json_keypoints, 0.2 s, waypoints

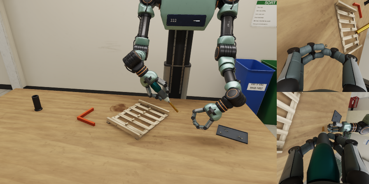R 502 -113 210, 3 67 -74, -5 74 67, 21, tips 0 -20 145, 12 19 146, -12 17 146. L 528 53 72, 0 -71 -71, -65 -54 54, 0, tips 0 5 128, 12 -5 129, -12 -4 130. Base. Camera 1306 -138 605, -90 -11 -43, -13 99 1
{"right": {"points": [498.2, -193.8, 299.0, 502.7, -128.7, 196.2, 500.9, -98.2, 223.6], "thumb": [0.0, -20.0, 145.3], "index": [11.5, 19.3, 146.1], "middle": [-11.5, 17.0, 146.3]}, "left": {"points": [527.8, 137.4, 156.7, 521.2, 47.4, 77.0, 534.2, 58.2, 66.3], "thumb": [0.0, 5.2, 128.4], "index": [11.5, -4.8, 129.5], "middle": [-11.5, -3.6, 130.2]}, "base": [0.0, 0.0, 0.000]}

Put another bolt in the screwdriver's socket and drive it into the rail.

{"right": {"points": [520.3, -162.4, 305.3, 525.1, -89.7, 209.1, 523.9, -70.5, 227.1], "thumb": [0.0, 3.6, 135.4], "index": [11.5, 2.3, 139.1], "middle": [-11.5, 0.7, 139.8]}, "left": {"points": [526.9, 136.1, 157.8, 520.1, 46.7, 77.4, 533.2, 57.6, 66.7], "thumb": [0.0, 3.9, 127.8], "index": [11.5, -4.9, 129.6], "middle": [-11.5, -1.8, 129.4]}, "base": [0.0, -0.1, 0.000]}
